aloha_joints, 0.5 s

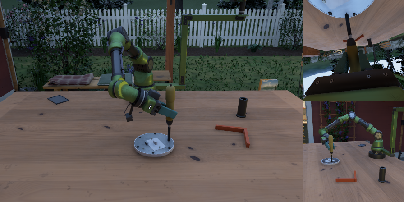R joints 26 52 30 75 4 97 -148, 468 111 148, -23 84 -49, -97 -26 1, 33. Camera 1311 31 539, -92 1 -38, 1 100 0
[0.450, 0.903, 0.526, 1.315, 0.076, 1.697, -2.587, 0.35]

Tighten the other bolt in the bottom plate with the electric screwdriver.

[0.455, 0.901, 0.527, 1.328, 0.083, 1.679, -2.594, 0.00]
